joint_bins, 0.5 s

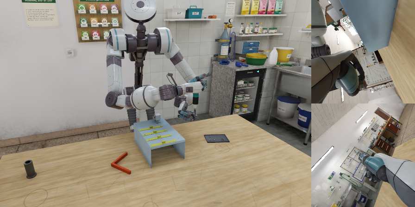R joints 54 11 -37 87 106 -50 26, 676 212 403, -54 84 4, 84 54 3, 0, tips 85 117 98, 32 51 85, 7 51 84. L joints 29 36 -43 112 -46 -36 2, 723 145 179, 90 41 -12, -43 89 -16, 0, tips 24 -50 133, 28 -66 135, 9 -56 81. Torso joints 530. Base. Camera 1755 -470 752, -88 30 -37, 33 94 -1

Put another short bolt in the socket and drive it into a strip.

126 127 128 126 128 128 125 0 128 128 128 128 128 128 128 128 128 128 128 128 128 128 128 128 0 128 128 128 128 128 128 128 128 128 128 128 128 128
